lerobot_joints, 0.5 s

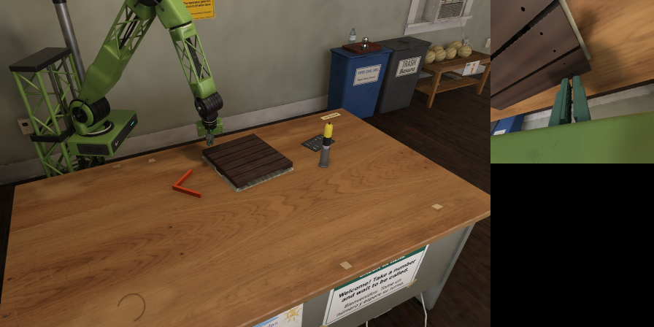R joints 13 36 127 28 28 -152, 640 -82 65, -9 25 -97, -92 -38 -1, 6. Torso joints 569. Base. Camera 927 -1421 876, -8 83 -56, 100 9 -1
{"j1.pos": 13.3, "j2.pos": 35.5, "j3.pos": 127.4, "j4.pos": 28.1, "j5.pos": 28.2, "j6.pos": -151.8, "grip.pos": 6, "t1.pos": 569.4, "forward.pos": 0.0, "left.pos": 0.0, "turn_left.pos": 0.0}

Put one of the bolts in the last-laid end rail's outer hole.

{"j1.pos": 13.4, "j2.pos": 36.4, "j3.pos": 127.4, "j4.pos": 28.8, "j5.pos": 27.5, "j6.pos": -152.6, "grip.pos": 0, "t1.pos": 569.4, "forward.pos": 0.1, "left.pos": 0.2, "turn_left.pos": 0.0}
